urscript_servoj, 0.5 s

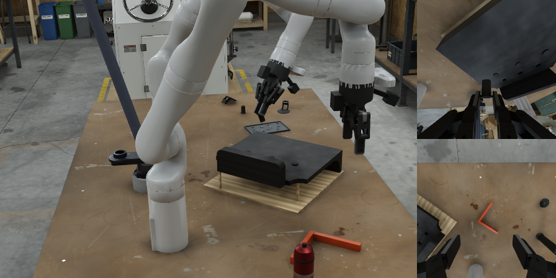R joints -44 30 -55 85 25 78 167, 499 -401 282, 0 0 -100, 0 -100 0, 85. L joints 18 31 2 97 -27 77 -22, 365 99 199, -45 -32 -83, 36 -92 16, 22. Camera 100 -1606 814, 5 92 -38, 100 -7 -4
servoj([-0.7637, 0.5178, -0.9659, 1.4905, 0.4298, 1.3580, 2.9099]) # right
rq_move(0) # right
servoj([0.3116, 0.5381, 0.0371, 1.6885, -0.4786, 1.3440, -0.3881]) # left
rq_move(189) # left

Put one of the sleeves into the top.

servoj([-0.7654, 0.5176, -0.9667, 1.4915, 0.4290, 1.3562, 2.9108]) # right
servoj([0.4657, 0.7739, 0.0029, 1.4101, -0.6047, 1.4717, -0.6413]) # left
rq_move(255) # left
